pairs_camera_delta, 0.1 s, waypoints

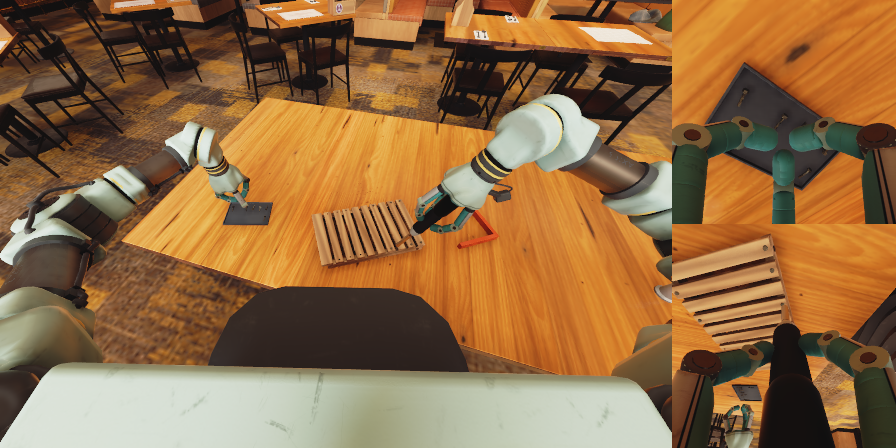R 212 -15 516, -35 53 78, -49 61 -63, 22, tips 0 -17 146, 23 9 146, -13 8 146. L -310 -78 737, 5 48 88, 39 -82 43, 12, tips 0 14 132, 12 -7 133, -12 -7 133. Base. Camera 599, 0 -59 -81

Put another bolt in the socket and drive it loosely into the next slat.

R: position x=-19 y=-13 z=-12 rotation rx=-1.0 ry=+6.7 rz=-4.8 grip=-15 thumb thumb_x=+0 thumb_y=+19 thumb_z=-11 index index_x=-29 index_y=-13 index_z=-16 middle middle_x=+25 middle_y=-14 middle_z=-18 | L: position x=-1 y=+0 z=+1 rotation rx=-0.1 ry=+0.0 rz=+0.0 grip=-1 thumb thumb_x=+0 thumb_y=+0 thumb_z=+0 index index_x=+0 index_y=+0 index_z=+0 middle middle_x=+0 middle_y=+0 middle_z=+0 | base forward=+0 left=+0 turn_left=+0.0
